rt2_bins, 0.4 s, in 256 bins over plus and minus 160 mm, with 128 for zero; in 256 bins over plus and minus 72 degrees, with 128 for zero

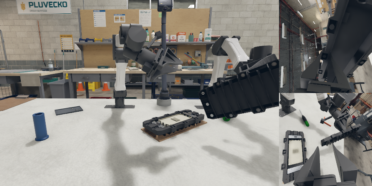R 437 -18 287, 1 89 -46, 68 34 65, 42. L 530 176 258, 79 -60 8, 34 32 -88, 23. Camera 1019 -143 312, -97 -3 -22, -3 100 0

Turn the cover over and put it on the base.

0 128 128 128 128 128 128 114 96 75 136 130 113 105 211
